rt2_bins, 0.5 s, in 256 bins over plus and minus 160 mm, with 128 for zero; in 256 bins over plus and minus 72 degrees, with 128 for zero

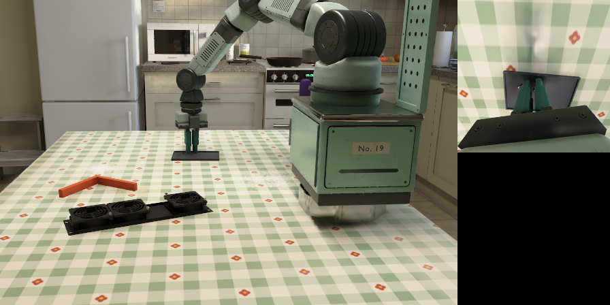R 334 -484 18, 0 0 -100, -98 -21 0, 11. Camera 362 1009 400, -10 -96 -25, -100 10 1

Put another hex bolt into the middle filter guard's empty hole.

0 128 128 125 128 128 128 255
